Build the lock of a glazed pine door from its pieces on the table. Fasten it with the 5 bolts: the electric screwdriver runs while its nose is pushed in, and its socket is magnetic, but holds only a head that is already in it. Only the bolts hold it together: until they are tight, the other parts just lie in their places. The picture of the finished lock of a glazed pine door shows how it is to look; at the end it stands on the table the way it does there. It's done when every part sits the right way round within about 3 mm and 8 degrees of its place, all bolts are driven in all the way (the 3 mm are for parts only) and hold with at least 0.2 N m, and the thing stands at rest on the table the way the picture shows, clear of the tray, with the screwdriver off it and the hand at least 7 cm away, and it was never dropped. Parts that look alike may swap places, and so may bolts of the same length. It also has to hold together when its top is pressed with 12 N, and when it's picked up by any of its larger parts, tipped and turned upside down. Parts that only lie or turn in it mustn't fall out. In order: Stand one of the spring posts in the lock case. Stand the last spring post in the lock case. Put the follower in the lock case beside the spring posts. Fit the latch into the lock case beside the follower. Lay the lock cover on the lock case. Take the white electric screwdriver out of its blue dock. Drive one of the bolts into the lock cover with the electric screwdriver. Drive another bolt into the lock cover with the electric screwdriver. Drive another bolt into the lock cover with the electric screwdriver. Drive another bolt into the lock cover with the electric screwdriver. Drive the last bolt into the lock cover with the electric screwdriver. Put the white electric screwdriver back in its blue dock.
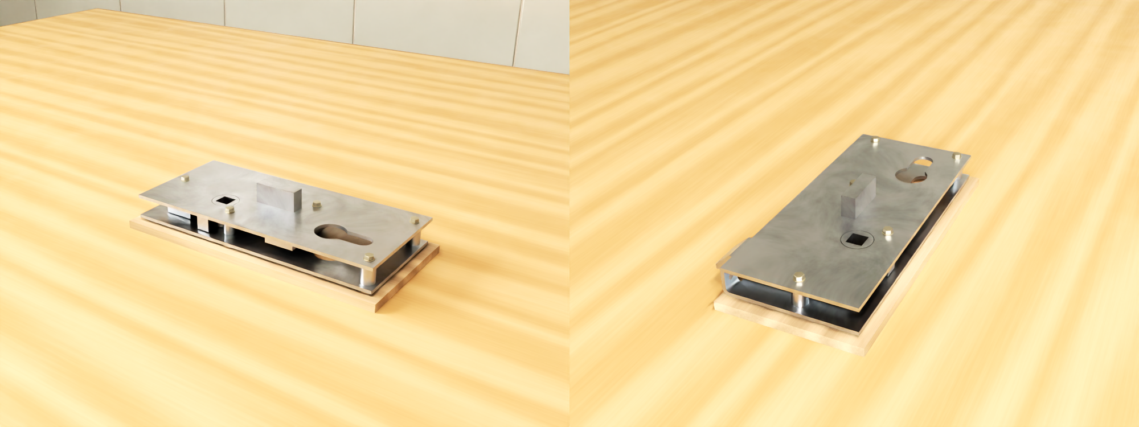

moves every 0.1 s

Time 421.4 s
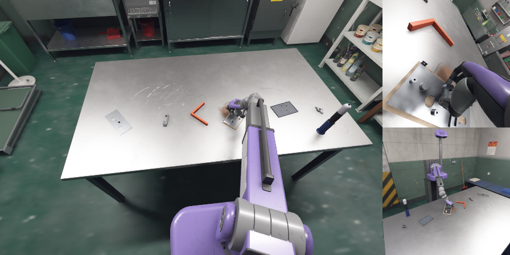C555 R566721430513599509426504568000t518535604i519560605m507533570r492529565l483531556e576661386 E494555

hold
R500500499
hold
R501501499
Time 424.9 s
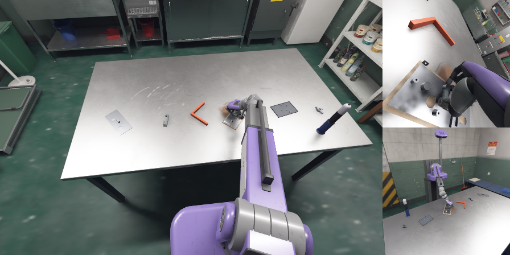C555 R566721430514598510427504568000t518533605i519560603m507533570r492529565l483531556e575662385 E494555

Rt499494500i498508502m500501508r500500504l500500506
Rt500497499i498509502m500501511r499502509l500500509
Ri498508502m500502512l500499508
Ri500501500r499501505l500501505
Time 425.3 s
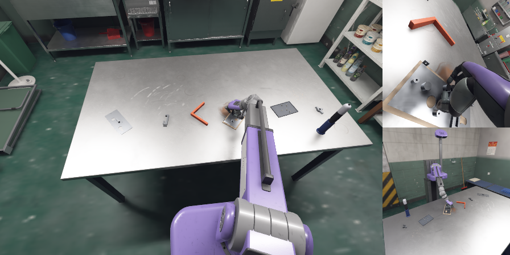C555 R566721430515598510427504568007t517529604i517569605m507533580r492530573l483531564e575662385 E494555

Ri500498500m499503505r500501503l500502504
R500498499m499501503r500501503l500502504
R500496499i500498500m500501503r500501503l500501502
R500492500l500500502
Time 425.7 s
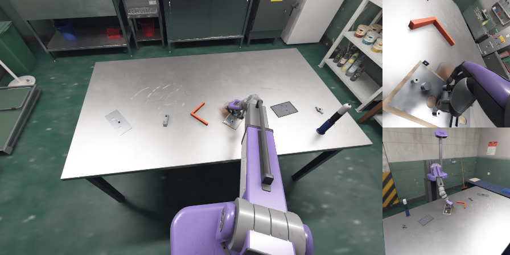C555 R566721430515598510427504568007t518529604i518567605m506535585r492531577l482532568e574662385 E494555

R501486501t500500501m500501502l500500502
R502480503l500500503
R503477503l500500502
R503477504
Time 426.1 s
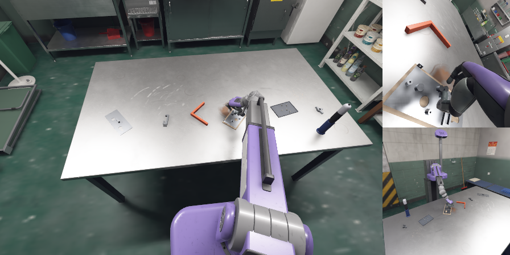C555 R566715431515598510427504568007t518529604i518567605m506536587r491531578l482532570e575656386 E494555

R502481503
R501487503
R500493501
hold
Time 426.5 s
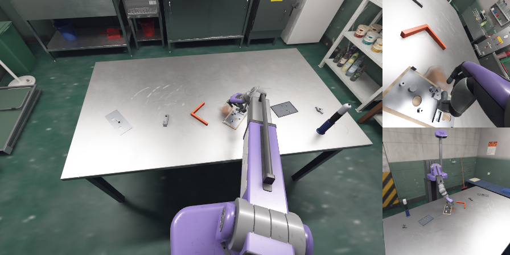C555 R567710432515598510427504568007t518529605i518567605m506536587r491531578l482532570e575652387 E494555

hold
hold
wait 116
B500498500
B501490500
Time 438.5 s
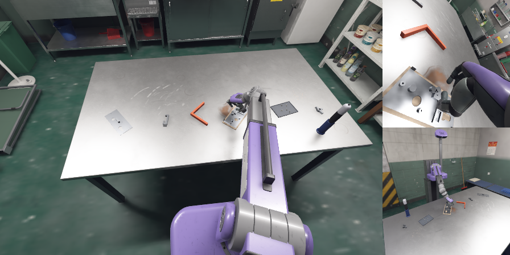C555 R567709432515598510427504568007t518529605i518567605m506536587r491531578l482532570e575652387 E494555

B503479500
B505468500
B506458499
B506449499
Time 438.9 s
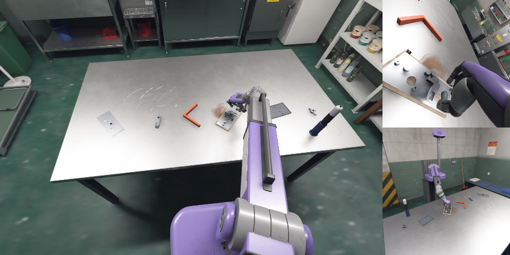C555 R572711432515598510427504568007t518529605i518567605m506536587r491531578l482532570e578653386 E494555

B507441500
B509435500
B509432499
B509429499
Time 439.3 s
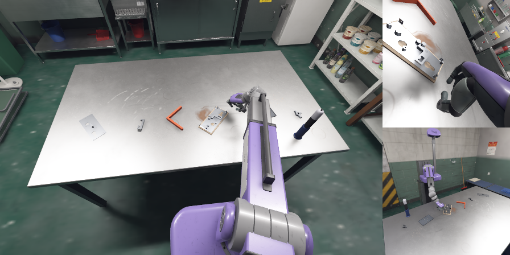C555 R571708432515598510426504567007t518529605i518567605m506536587r491531578l482532570e576651386 E494555

B509430499
B509432499
B508436500
B508442500
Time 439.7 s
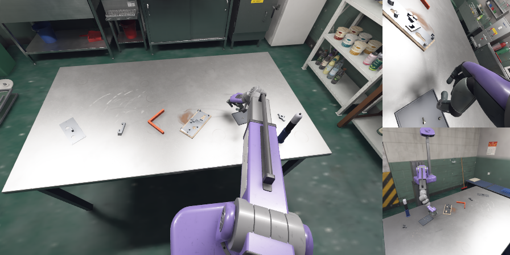C555 R571710431514598510426504567007t518529605i518567605m506536587r491531578l482532570e576653385 E494555

B507450499
B505459499
B504468500
B503479500
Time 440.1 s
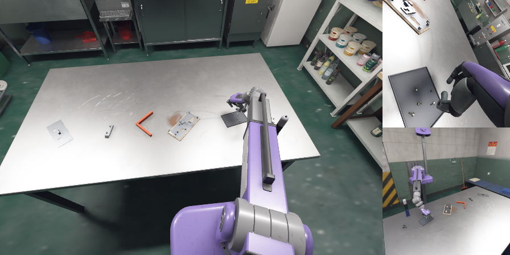C556 R568712430514598510426504568007t518529605i518567605m506536587r491531578l482532570e575655384 E494555

hold
hold
hold
hold
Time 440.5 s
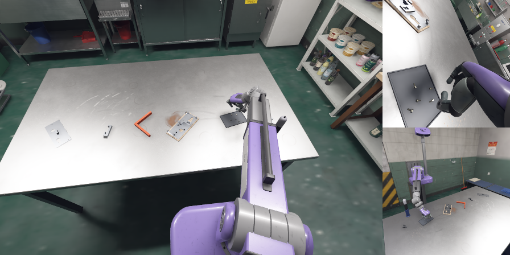C555 R565711433514598510426504567007t518529605i518567605m506536587r491531578l482532570e574654388 E494555

hold
hold
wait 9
Ri500500501
Rt501495505i499507508
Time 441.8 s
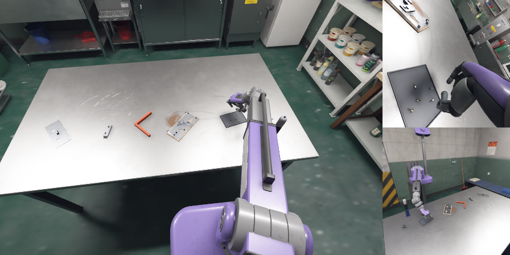C555 R565711433514598510426504567008t518529605i518567606m506536587r491531578l482532570e574654388 E494555

Rt500483514i497521514
Rt500471517i497528513
Rt497468512i499529505
Rt499478504
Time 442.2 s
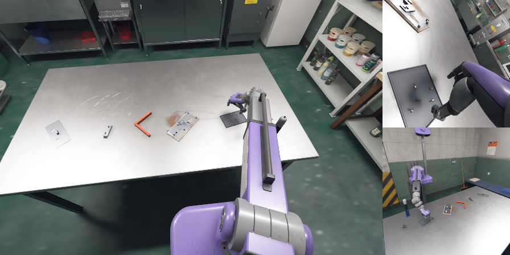C555 R565711433514598510426504567055t517498623i515599620m506536587r491531578l482532570e574654388 E494555

Rt499487500
Rt499495499
hold
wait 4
Rt499503500i500499500
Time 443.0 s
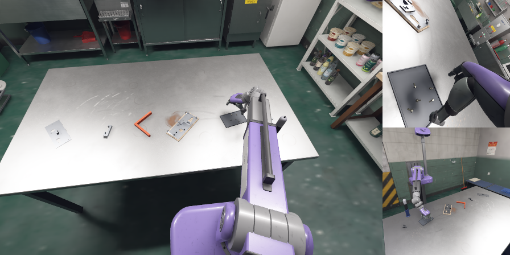C555 R565711433514598510426504567064t515491622i515603619m506536587r491531578l482532570e574654388 E494555

R501498499500502500500t500507500i500496501
R501497498500505500500t500510500i500493502
R502495497500509501500t500511500i500491502
R503494496500513501500t500506500i500493502
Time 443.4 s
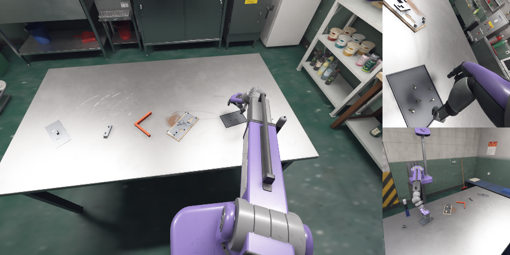C555 R565710433514599509431504573049t515502622i515595621m506536587r491531578l482532570e573653387 E494555

R504493496500517501500t500505500i500495501
R504493495500520501500t500503500i500496501
R505493495500522501500i500503499
R506494495500522501500t500502500i500497501
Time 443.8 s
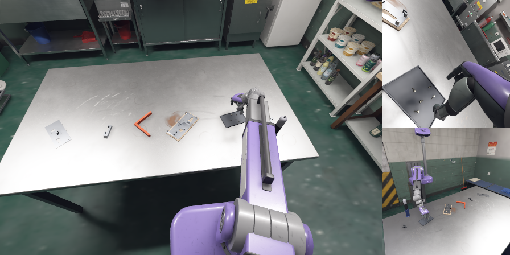C555 R567708431515599504452503588044t515505622i515593621m506536587r491531578l482532570e570651383 E494555

R505494495501521501500
R504495495501521501500
R504495494501522501500
R505496495500522501500
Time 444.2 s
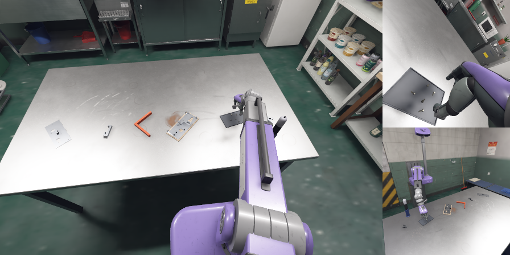C555 R569707429514599500479503598042t515506622i515589622m506536587r491531578l482532570e566650379 E494555

R506496495501521502500
R506497496501521501500
R506497496501521501500
R506497497500522501500
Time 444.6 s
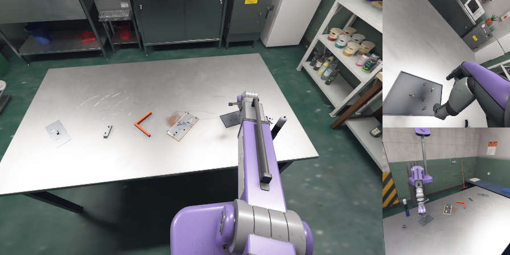C555 R571706428512599497507502600042t515506622i515589622m506536587r491531578l482532570e563649377 E494555

R507497497501522501500
R507498497501522501500
R507498497501521501500
R506498498501521501500
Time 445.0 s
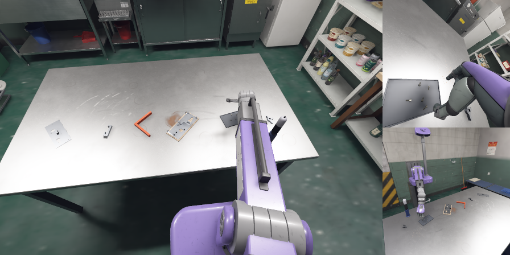C555 R574706427509599495534502594042t515506622i515589622m506536587r491531578l482532570e559649377 E494555

R507498498501521501500
R508498498501522501500
R509498498500522500500
R508498497500522500500
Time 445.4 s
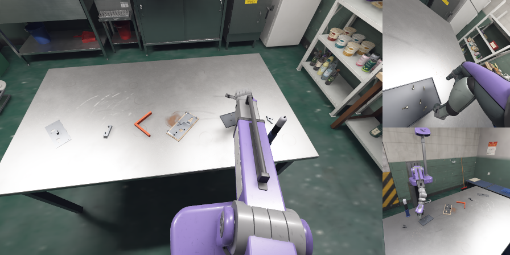C555 R577705427506600493559502580042t515506622i515589622m506536587r491531578l482532570e557648380 E494555

R508498498501522500500
R509498498501522501500
R510499499501521501500
R511500500501521500500
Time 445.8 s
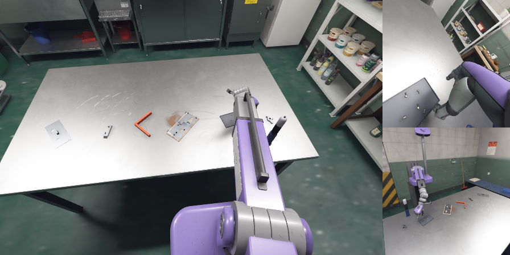C555 R580705426503600493579502561042t515506622i515589622m506536587r491531578l482532570e555648384 E494555

R511500500501521500500
R512499500501522500500
R512498499501522500500
R512499499501522500500
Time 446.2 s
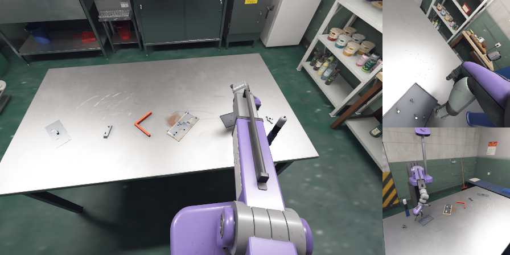C555 R584705426501600494593501536042t515506622i515589622m506536587r491531578l482532570e556648390 E494555

R513501498501522500500
R513502498501521500500
R514501498501521500500
R514500499501521500500
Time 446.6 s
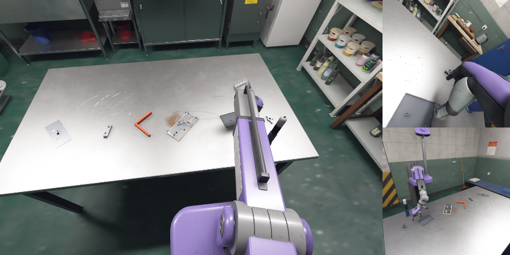C555 R589705426499600495600501508042t515506622i515589622m506536587r491531578l482532570e558649396 E494555

R515500498501522500500
R514500498501522500500
R515500497501522500500
R515500497501522500500
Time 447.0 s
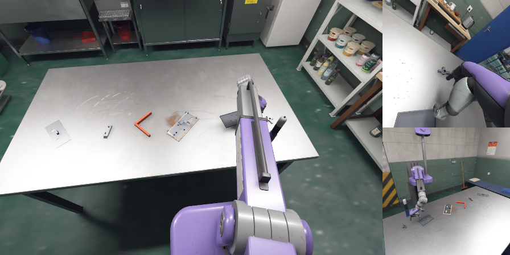C555 R595706425498600497598501480042t515506622i515589622m506536587r491531578l482532570e562650403 E494555

R516500496500521499500
R517500495500521499500
R517500494501522499500
R517501493501522500500
